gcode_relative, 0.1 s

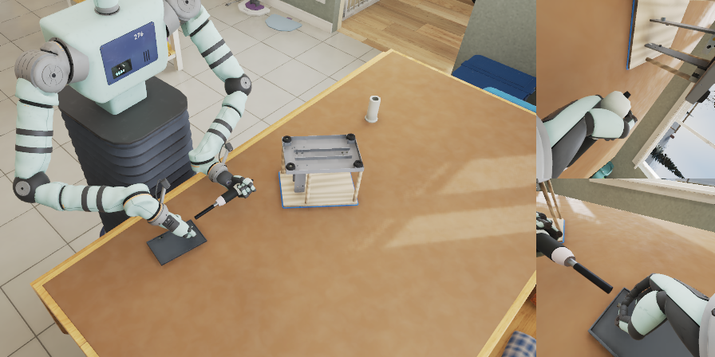R 443 -156 785, -13 54 -83, 98 -7 -20, 0, tips 15 34 90, 16 45 91, 6 38 53. L 525 16 869, 87 -14 48, -49 -7 87, 0, tips 31 -55 86, 16 -29 60, 5 -28 60. Base. Camera 1162 -674 1892, -44 54 -72, 77 64 1

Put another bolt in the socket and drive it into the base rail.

T1 G91 G1 X-0.4 Y1.1 Z4.5 A2.6 B2.8 C-1.3 S0.1
